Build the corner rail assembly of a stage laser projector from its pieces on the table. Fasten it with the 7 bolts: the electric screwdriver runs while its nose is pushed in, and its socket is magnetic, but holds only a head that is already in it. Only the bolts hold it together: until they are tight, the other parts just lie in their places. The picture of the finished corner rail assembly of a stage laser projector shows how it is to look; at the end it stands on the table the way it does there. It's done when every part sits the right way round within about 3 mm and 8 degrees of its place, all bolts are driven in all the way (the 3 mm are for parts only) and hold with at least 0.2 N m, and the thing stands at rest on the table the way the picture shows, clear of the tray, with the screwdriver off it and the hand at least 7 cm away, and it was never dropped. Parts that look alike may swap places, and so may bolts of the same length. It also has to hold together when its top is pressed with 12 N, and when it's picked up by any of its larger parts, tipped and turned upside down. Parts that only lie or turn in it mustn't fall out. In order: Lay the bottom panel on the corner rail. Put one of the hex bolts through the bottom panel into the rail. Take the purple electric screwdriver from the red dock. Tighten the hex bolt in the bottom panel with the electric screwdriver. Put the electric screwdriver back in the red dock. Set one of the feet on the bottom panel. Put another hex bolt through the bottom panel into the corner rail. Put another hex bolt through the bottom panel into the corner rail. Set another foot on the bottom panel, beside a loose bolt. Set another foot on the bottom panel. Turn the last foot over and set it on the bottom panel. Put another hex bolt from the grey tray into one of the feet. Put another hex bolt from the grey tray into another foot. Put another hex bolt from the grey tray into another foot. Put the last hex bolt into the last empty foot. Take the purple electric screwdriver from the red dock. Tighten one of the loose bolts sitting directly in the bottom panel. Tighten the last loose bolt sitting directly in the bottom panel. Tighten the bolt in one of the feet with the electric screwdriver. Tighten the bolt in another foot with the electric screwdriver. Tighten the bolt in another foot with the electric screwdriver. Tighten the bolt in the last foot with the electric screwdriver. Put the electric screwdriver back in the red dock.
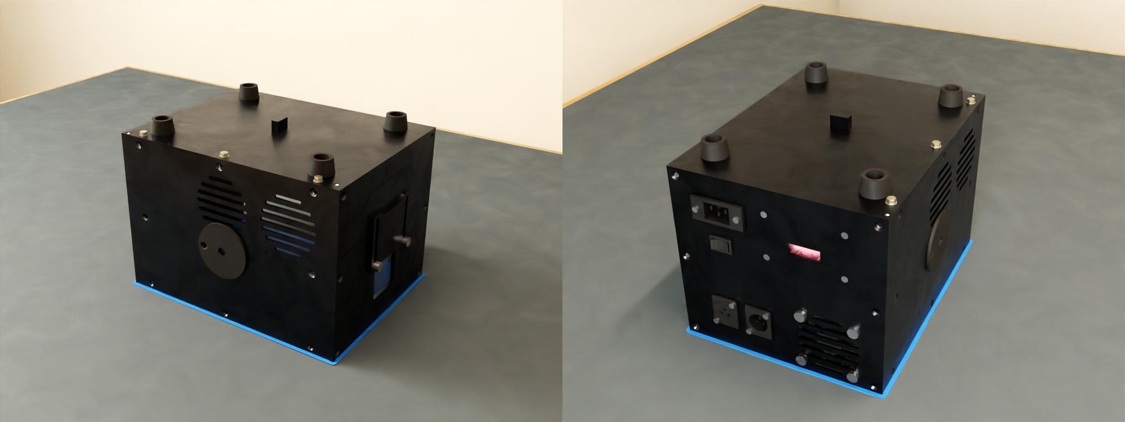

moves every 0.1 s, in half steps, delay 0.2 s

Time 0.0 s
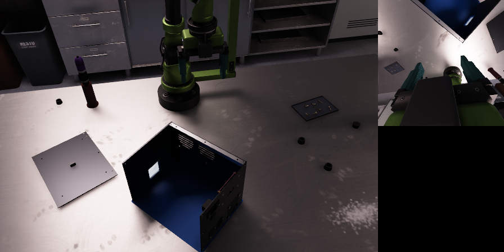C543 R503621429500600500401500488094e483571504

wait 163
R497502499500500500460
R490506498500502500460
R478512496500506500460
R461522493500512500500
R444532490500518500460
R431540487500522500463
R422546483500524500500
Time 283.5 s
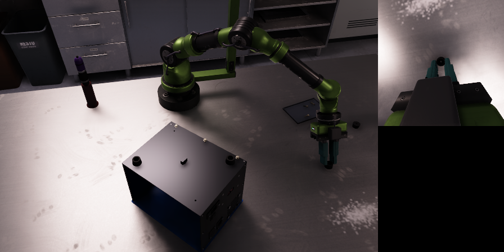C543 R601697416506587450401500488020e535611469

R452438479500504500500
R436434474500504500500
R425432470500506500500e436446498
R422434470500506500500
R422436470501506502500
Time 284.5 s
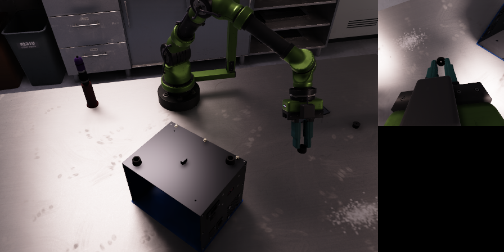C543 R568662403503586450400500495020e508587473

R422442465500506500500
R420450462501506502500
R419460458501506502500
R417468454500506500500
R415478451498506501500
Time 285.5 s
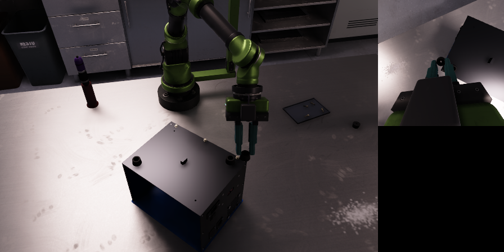C543 R524643379497587450400500507020e489580476

R412504441500508500500
R412506441500506500500
R428512451500504500500
R453522468500504500500
R476524483
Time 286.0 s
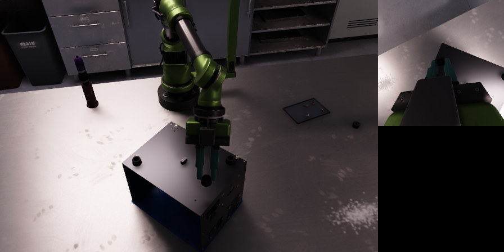C543 R500645363494587450401500513020e482585466

R490520494
R497512499
hold
hold
hold
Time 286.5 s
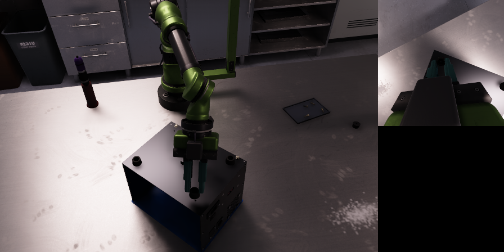C543 R495649360493587451401500514020e479588462

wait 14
R500502500
R500506500
R501512502
R501518502
R501520502
R500520500
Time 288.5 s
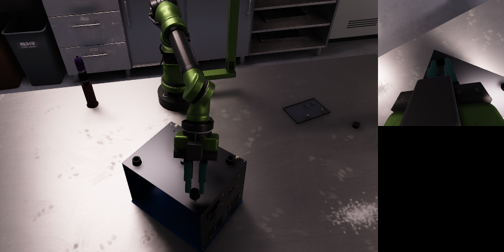C543 R495651360493587450401500514020e479588462

R500516500
R500510500
R500506500
R500506500
hold
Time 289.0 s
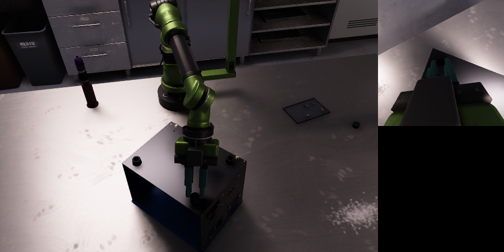C543 R496655360493587450401500514020e480589462

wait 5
R500500500500500500514
R500502500500500500512
hold
R500500500
hold
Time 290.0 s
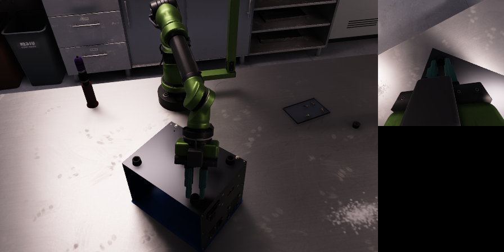C543 R496656360493587450401500514022e480589462

R500496500
R500492500
R499482498
R499472498
R502470499
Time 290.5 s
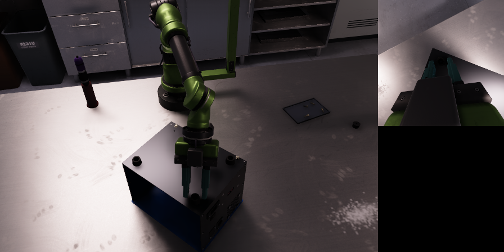C543 R495655360493587450401500514032e480589462

R503474501
R501484502
hold
hold
hold
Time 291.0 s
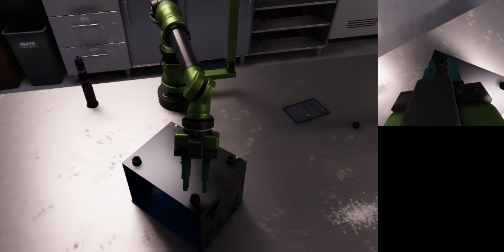C543 R496648360493587450401500514032e480588463

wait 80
R502500499500500500512
R508500507504502498500
R519500515508506498500
R538498530517512498500
R555498544527518496500
R570498555531522491500
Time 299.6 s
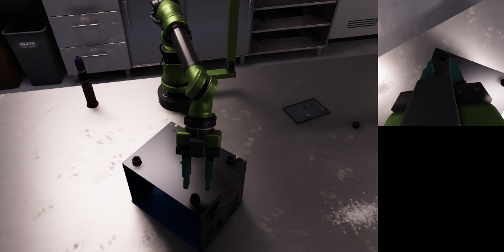C543 R498648361493588453401500516045e481588463

R577498564535524489500
R583498568537526488500
R585500567536526487500
R585498567537526484500
R588496568536526482500
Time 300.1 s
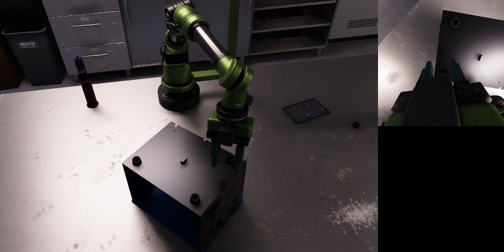C543 R517648377494598482407501536044e491592459

R589494567535526480500
R589492565532526479500
R588492564530526476500
R589496563529526477500
R587500562527524478500e497496504
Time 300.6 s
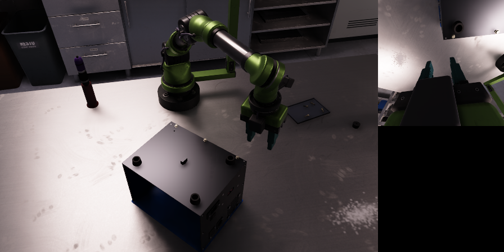C543 R541646395510598514419500558044e500598456

R587506562522520478500
R587514557519518479500
R586520555515518481500
R582528553513516482500
R580534552510514484500
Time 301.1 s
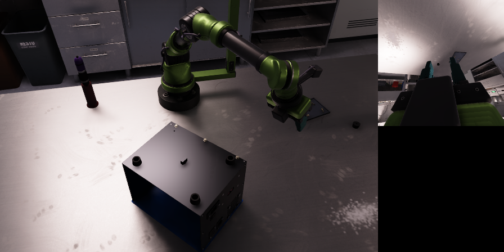C543 R565647412535588532433500574044e500596457

R580542552507512487500
R577546551506510490500
R576550549506510490500
R573552548506510490500
R573550548504510491500
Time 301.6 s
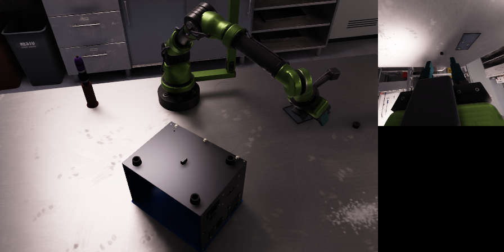C543 R587657426550580535443500582044e504595460

R576548549504508489500
R576548549504508489500
R575546547504510491500e531530491
R575546547504510491500
R577548547504510489500
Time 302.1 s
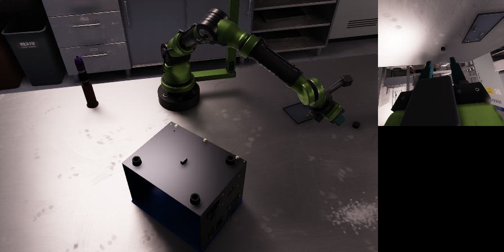C543 R608671440560573534450500587044e513600459

R576550545504510489500
R572550542504510489500
R571548543504508489500
R565544541502508490500
R541540529501506493500
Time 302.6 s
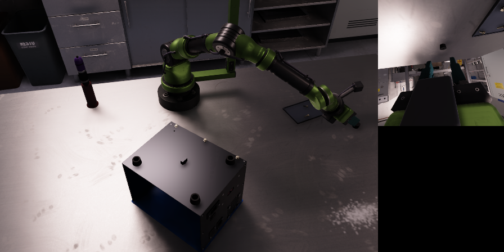C543 R629684453569566532459499591044e524611458

R517534512
R504520503
hold
hold
hold
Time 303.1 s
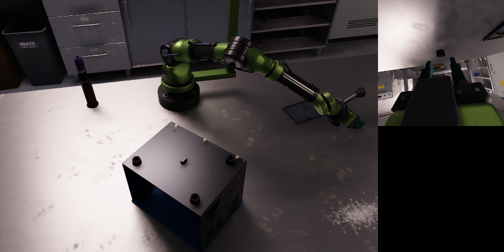C543 R638693460573562530462500593044e530620458

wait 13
R502500499
R504502500
R506506504
R511510508
R515514508
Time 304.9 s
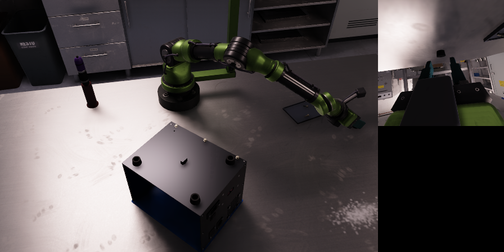C543 R639694460573562530462500593044e530621458

R515518508
R511518508
R505514502
R502512499
R502508499
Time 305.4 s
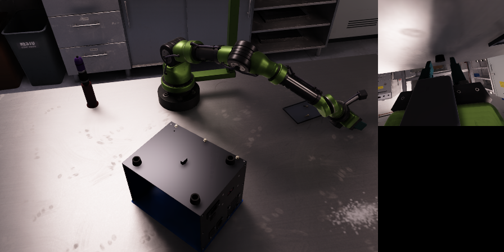C543 R642698462573562530462500593044e534624459

hold
R500500500
R500500500500500500460
R500500500500500500460
R500500500500500500460
hold
R500500500500500500462
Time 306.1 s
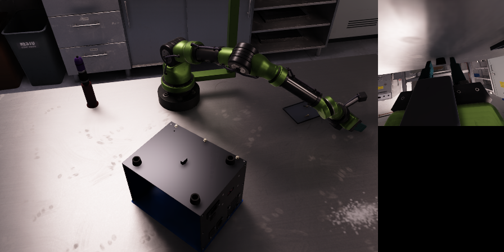C543 R642700462573562530462500593044e534626459

hold
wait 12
R500498500
R498490501
R493480499499498503500
R474470497494492514500
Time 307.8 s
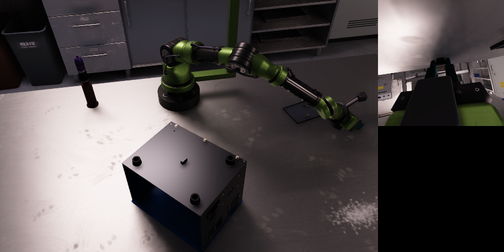C543 R642699462573562530462500593023e534626459

R453466496487484529500
R440466492481476538500
R429472488477474543500
R423484485472474543500
R422494483470472544500
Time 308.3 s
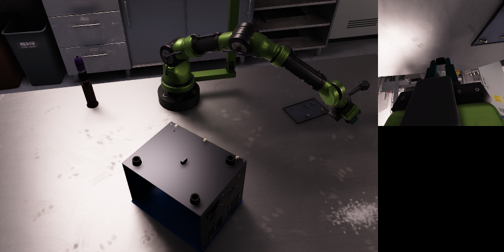C543 R631691460553579531450500586023e535614467

R424500482468472543500
R426500481466472539500
R423500480463472538500
R424498478462472537500e498476532
R426500477462472535500e490476521
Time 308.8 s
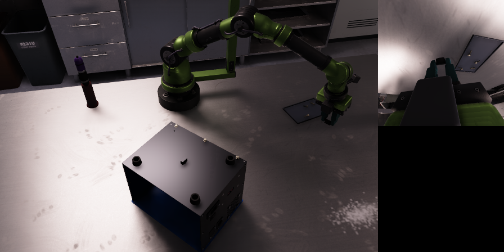C543 R611689456514598512429501571023e537606478

R427504478459472534500e487476515
R428516478457472530500e488478513
R433528478457474526500e491486509
R442536482462476521500e498496505
R454536485468480516500e503502501
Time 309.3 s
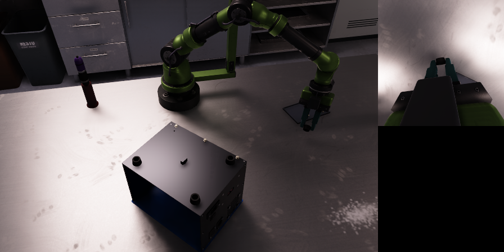C543 R591692449485595474413501550023e534599484

R473532491480488510500
R489524496e507512492
R497516499498498501500
R497510499e499506489
R500504500500500500500
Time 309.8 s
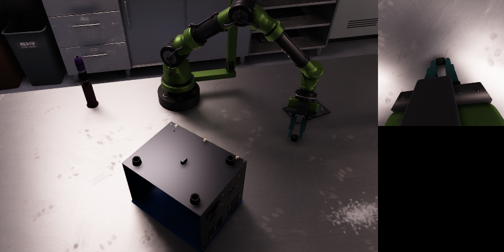C543 R582700447480586453408500539023e535600484

R500500500
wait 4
R500500500500500500521
hold
hold
hold
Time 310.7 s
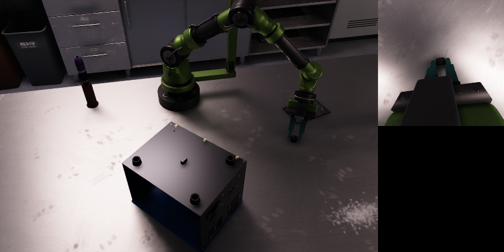C543 R582701447481586453408500539023e535600483

hold
hold
R500498500
R500490500
R500484500505500497500
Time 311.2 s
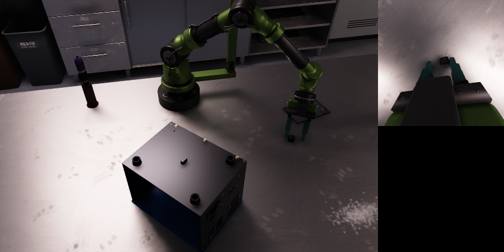C543 R582701447481586453408500539044e535600483

R499486498519500493500
R498492496531500487500
R497498495543500483500
R495504494550500479500
R496502493554500478500
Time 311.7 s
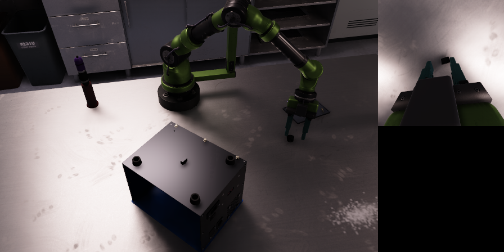C543 R582698446487594469408500539044e529598478

R499500494554500478500
R499498494552500479500
R497498495552500479500e445548425
R496496493553500476500
R496494493553500476500
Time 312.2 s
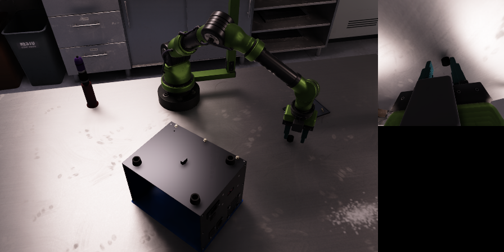C543 R581697444507598518408500539044e515602459

R496492493552500479500
R496492493552500479500
R496492493552500479500
R496490491552500479500
R496490493546500479500
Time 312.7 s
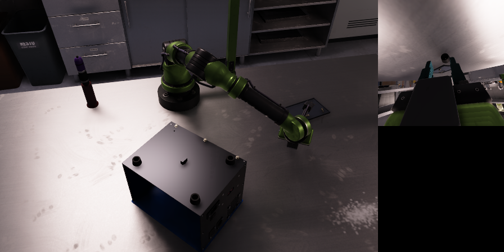C543 R580695442527574562408500539044e503619443

R497492495537500484500
R498494496526498489500
R498498496515498495500
R499500498508500498500
hold
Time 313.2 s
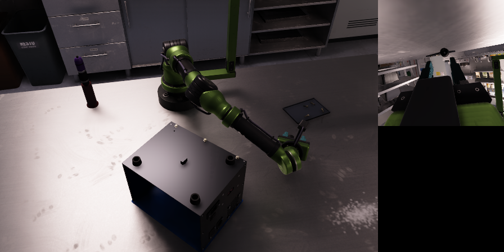C543 R579693440535544583408501539044e502638437

hold
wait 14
R499502503500498500500
R497506508500494500500
R496512515500490500500
R497516521500486500500
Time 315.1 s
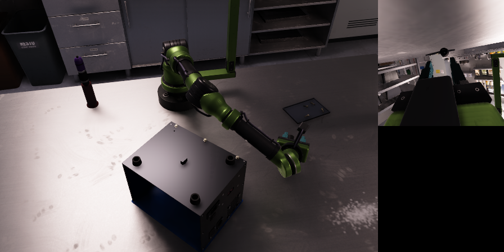C543 R579693440535542584408500539044e503640437

R497518521500484500500
R497516517500488500500
R498514510500494500500
R500512504500496500500
R501508502
